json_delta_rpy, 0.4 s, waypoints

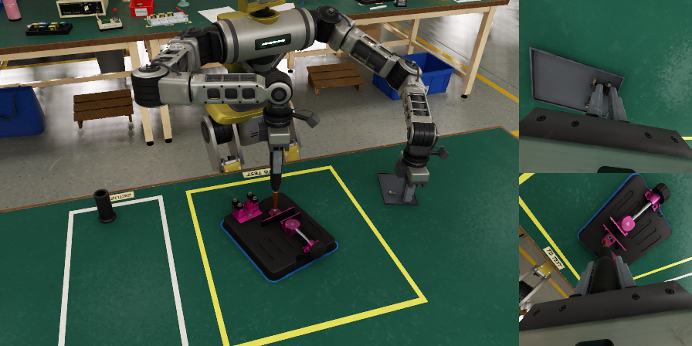R 429 -157 187, 0 -1 -100, 92 -38 0, 34. L 531 219 19, -1 1 -100, 91 -42 -1, 12. Base. Camera 1231 -603 841, -72 36 -60, 45 89 0

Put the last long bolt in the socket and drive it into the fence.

{"right": {"position": {"x": -0.1, "y": -0.1, "z": -5.5}, "rotation": {"roll": 0.2, "pitch": -0.1, "yaw": 0.0}, "grip": 0.22}, "left": {"position": {"x": 1.2, "y": -0.5, "z": -5.4}, "rotation": {"roll": 0.0, "pitch": 0.1, "yaw": 0.0}}, "base": {"forward": 0.0, "left": 0.1, "turn_left": 0.0}}
